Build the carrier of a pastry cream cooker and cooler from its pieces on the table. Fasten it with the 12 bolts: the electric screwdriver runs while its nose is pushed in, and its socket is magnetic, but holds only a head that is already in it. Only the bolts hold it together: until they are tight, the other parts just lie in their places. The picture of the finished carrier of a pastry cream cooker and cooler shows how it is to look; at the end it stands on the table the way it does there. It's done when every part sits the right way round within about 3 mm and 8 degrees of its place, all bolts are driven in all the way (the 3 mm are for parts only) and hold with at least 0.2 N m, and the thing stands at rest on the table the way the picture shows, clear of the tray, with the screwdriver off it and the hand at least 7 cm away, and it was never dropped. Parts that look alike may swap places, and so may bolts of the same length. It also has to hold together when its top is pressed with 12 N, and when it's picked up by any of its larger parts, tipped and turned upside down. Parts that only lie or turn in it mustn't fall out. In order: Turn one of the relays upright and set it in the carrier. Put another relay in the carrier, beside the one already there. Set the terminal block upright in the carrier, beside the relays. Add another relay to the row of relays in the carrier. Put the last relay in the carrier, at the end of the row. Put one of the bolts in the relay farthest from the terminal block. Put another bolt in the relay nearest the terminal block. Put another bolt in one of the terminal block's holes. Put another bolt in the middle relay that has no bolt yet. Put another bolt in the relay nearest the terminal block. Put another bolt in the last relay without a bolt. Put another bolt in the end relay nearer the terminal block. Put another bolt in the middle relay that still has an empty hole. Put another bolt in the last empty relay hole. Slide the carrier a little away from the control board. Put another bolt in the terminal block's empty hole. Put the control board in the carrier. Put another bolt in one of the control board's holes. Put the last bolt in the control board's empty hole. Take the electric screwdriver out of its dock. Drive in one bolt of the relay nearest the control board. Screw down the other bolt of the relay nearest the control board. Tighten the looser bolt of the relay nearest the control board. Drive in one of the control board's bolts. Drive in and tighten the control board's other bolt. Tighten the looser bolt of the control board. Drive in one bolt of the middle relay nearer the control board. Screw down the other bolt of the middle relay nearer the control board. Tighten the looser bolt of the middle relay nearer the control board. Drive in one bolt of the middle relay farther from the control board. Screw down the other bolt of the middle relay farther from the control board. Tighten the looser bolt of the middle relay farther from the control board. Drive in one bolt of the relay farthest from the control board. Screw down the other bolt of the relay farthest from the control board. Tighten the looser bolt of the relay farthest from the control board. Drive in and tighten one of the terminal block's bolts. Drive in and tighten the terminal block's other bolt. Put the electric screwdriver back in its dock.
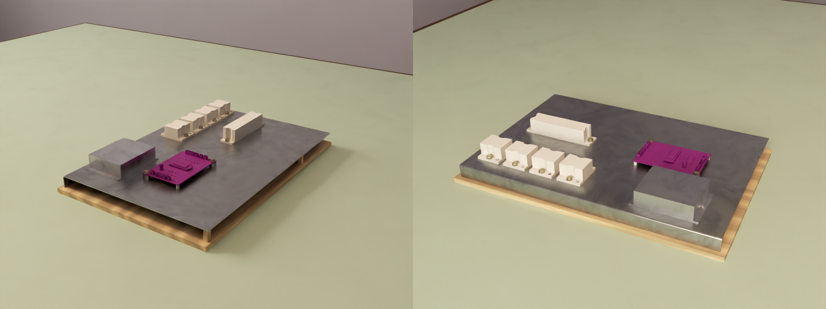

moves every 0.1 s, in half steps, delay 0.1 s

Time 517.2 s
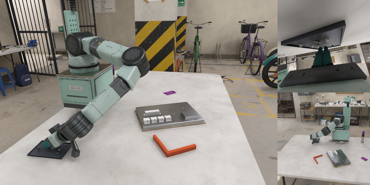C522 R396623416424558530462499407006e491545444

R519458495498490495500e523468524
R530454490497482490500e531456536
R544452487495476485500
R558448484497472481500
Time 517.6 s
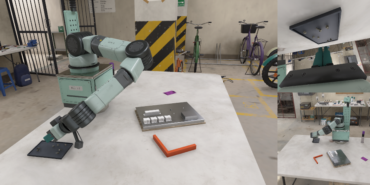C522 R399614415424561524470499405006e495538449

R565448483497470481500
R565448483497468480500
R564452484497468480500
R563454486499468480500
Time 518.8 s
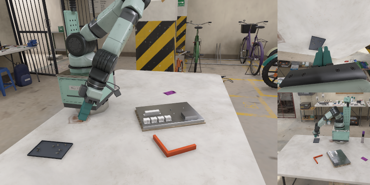C522 R441590409459589482539500408006e492482473

R566494513512468481500
R566494518511468483500
R565498519511468483500
R564502519513468484500
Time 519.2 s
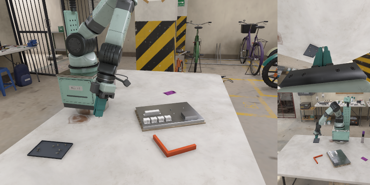C522 R455588412475595481560500420006e483471475

R564504519515468484500
R565506521516468487500
R566508524516468487500
R564514528518468488500
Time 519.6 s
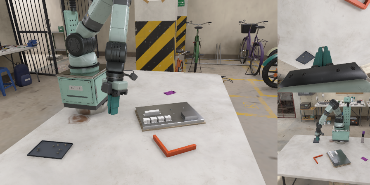C522 R469589417490599487577500437006e476466473

R562516529518468488500
R560518532520468488500
R559520536519468490500
R558524538520468493500
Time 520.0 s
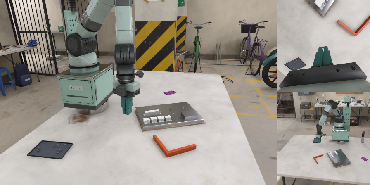C522 R483592423500600500590500457006e474466468

R559530542520468493500
R558534544520466493500
R554538547521466495500
R552538548520468497500
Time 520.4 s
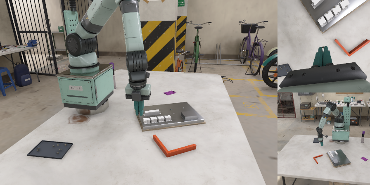C522 R495598432503599515598500480006e477471464

R547540549520470499500
R544538545520470499500
R541538542518474498500
R535536535515478500500
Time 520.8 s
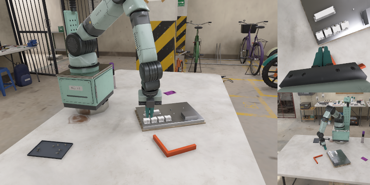C522 R506607442498596530600501504006e484481460

R527536530512482503500
R517536522508488501500
R510534513504492500500
R502524505
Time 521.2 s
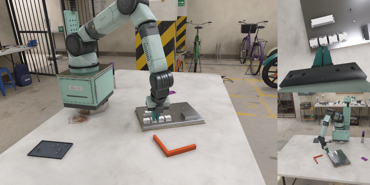C522 R512615449493592537598501517006e490490459

R499514502
hold
hold
hold
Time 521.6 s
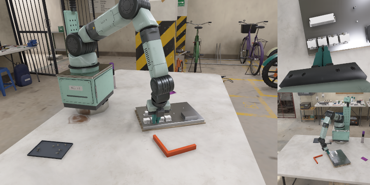C522 R512618449492592538598500519006e491493458

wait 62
R501502503
R501504503
R500504504
R499504502
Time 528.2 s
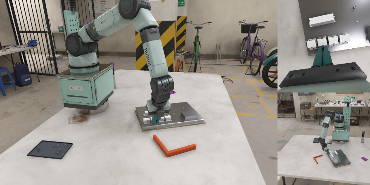C522 R512619450492592538598500519006e491493458

hold
R500502500
R500502500
R500502500
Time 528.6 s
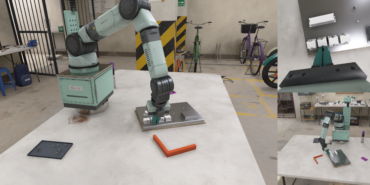C522 R512619450493592538598500519006e491494458

R500504500
R500504500
R500504500
R500504500
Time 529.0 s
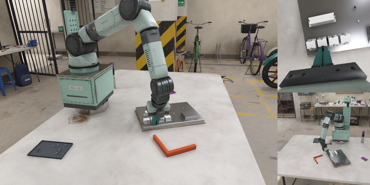C522 R512620450492592538598500519006e491494458

hold
hold
hold
hold
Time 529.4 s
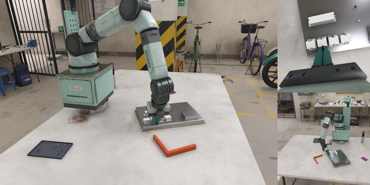C522 R512621450493592538598500519006e492495458

hold
hold
hold
hold
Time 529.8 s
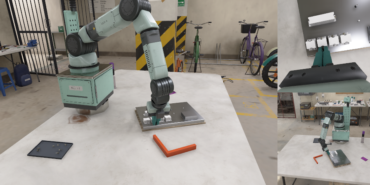C522 R512621450493592538598500519006e492495458

hold
hold
hold
hold
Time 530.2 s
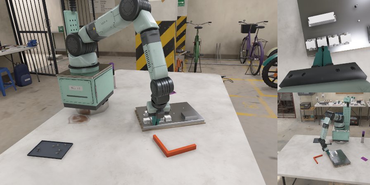C522 R512621450493592538598500519006e492495458

hold
hold
hold
hold
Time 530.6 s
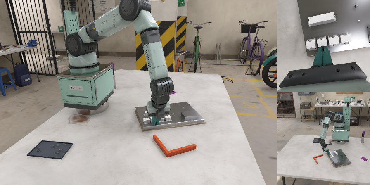C522 R512621450493592538598500519006e492495458

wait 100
R500500500500500500506
hold
hold
hold
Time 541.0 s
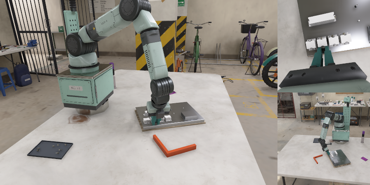C522 R512621450493592538598500519012e492495458

hold
R501494498
R500484496
R499470491498502499500
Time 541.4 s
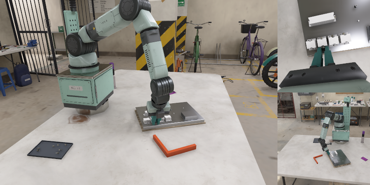C522 R512620450493592538598500519012e491494458

R497458486496506499500
R491452484494514500500
R486448481491522501500
R482444476489528500500
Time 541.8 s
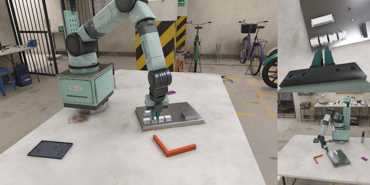C522 R511611447496594535599500511012e488487459

R477440472487532499503
R475438471485534500500
R475442475486534503500
R474446474486534503495
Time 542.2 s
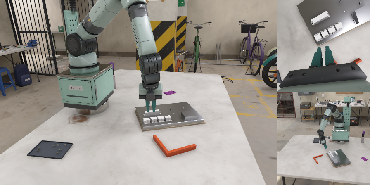C522 R506598441503597525599500487015e481475464

R470448473485532505500
R467452474485532505500
R465458475484532507500
R461462474484532509500
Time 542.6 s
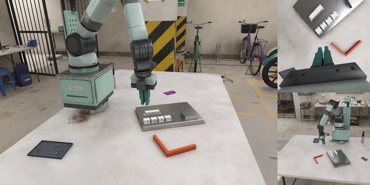C522 R499587435505599514593500463009e475465471

R459466473484532509500
R455472473483532510500
R452478475484530513500
R448482475484530513500e517500539
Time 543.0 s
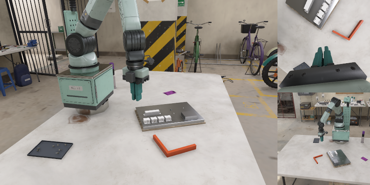C522 R490580430500600501582500442009e472460479

R448486475484530513500e530510544
R445492476484530518500
R440496477484530519500e546530535
R439500476484530518500e550538531
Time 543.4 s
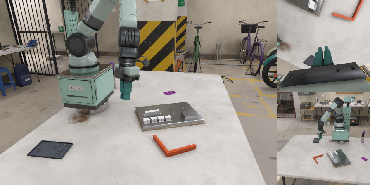C522 R478577424488599490566501425009e476461487

R439504476486528518500
R439508476487528521500
R436512477489528522500
R436518477489528522500
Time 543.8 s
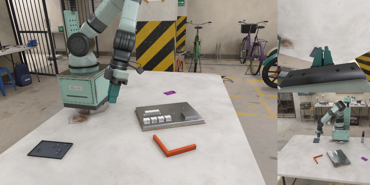C522 R465578419472595485549500413009e487469491

R432522477489528522500
R431526479491528522500
R430528481493528523500
R429536483494528526500
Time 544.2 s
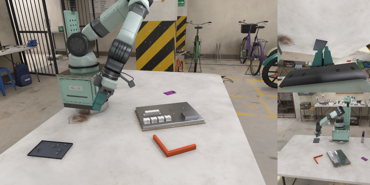C522 R450583415454588486529500404009e496482486

R427542482494526526500
R425550483497526525500
R425556483497528525500
R427558484499526525500
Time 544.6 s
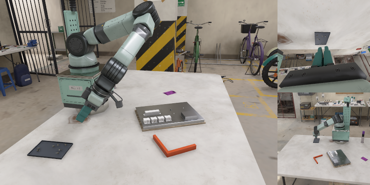C522 R434593411436577495509501400009e503502476

R428560487499524523500
R432556488500524522500
R438550488501522520500
R448546490502516516500
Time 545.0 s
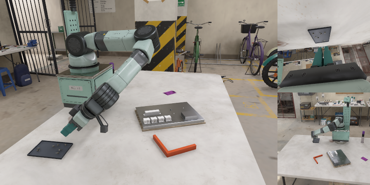C522 R419605408424565508490500401009e504526463

R456542491501514513500
R470538495501510509500
R481534495502506507500
R490528498
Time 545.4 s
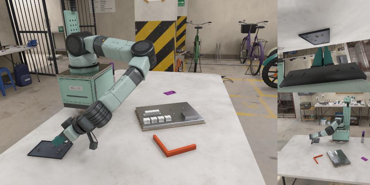C522 R410615406420557517480500402009e499543455

R498520499
hold
R500504500
hold
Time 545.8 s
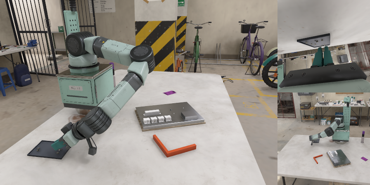C522 R410618406419557517480500402009e498545454

R500500500
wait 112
R500502500
R500508500
R500516500
R500522500
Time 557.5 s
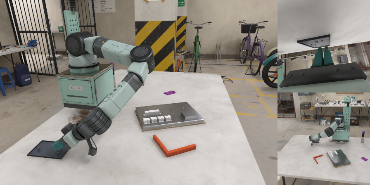C522 R410619406419557517480500402009e498545454

R500524500
R500520500
R500512500
R500506500
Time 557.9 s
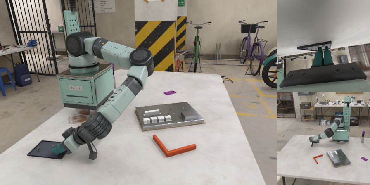C522 R410623406419557517480500402009e497549454

R500504500500500500497
hold
R500500500
hold
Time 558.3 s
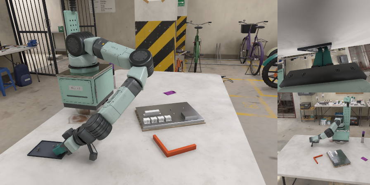C522 R410624406419557517480500402006e497549454

hold
R500500500500500500497
hold
R500500500500500500505
hold
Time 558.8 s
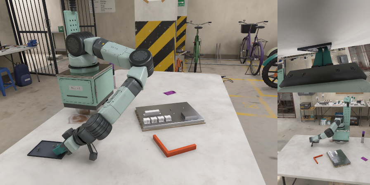C522 R410624406419557517480500402006e497549454

hold
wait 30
R500498500
R500490500
R502482501499500497500
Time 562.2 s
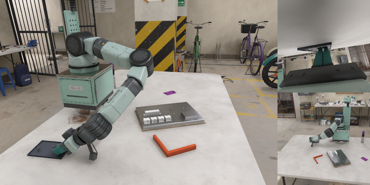C522 R410623406419557517480500402006e497549454

R508474501500502496500
R516472502497504490500
R533476504497508481500
R545486505493510474500
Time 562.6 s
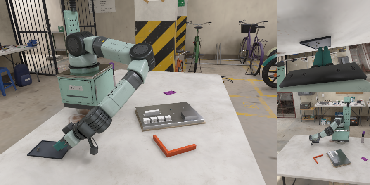C522 R413618406423561517478500402006e498543454

R556494505491514468500
R561498505492514467500
R562496505492514467500
R564494506489514468500
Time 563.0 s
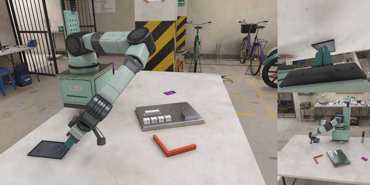C522 R425617407441579520469500405006e497527452

R562494505487514467500
R564494508485516466500
R565496509485516468500
R569496510486516469500
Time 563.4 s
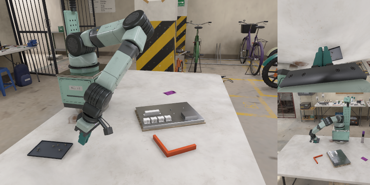C522 R438616409464592516458500409006e494512451

R570496515486516471500
R571496517483518472500
R574496519483520472500
R579494523482522474500
